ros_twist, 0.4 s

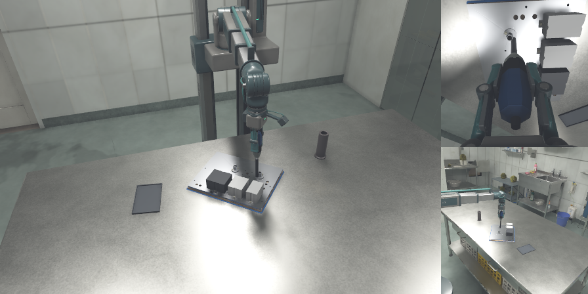R 767 -120 166, 1 1 -100, 75 -66 0, 30. Base. Camera 1682 -464 831, -80 19 -57, 25 97 -4

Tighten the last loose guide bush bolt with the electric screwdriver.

twist: {linear: {x: 0.001, y: 0.002, z: 0.084}, angular: {x: -0.04, y: 0.00, z: 0.00}}
gripper: {position: 0.020}
cmd_vel: {linear: {x: 0.000, y: 0.000}, angular: {z: 0.000}}
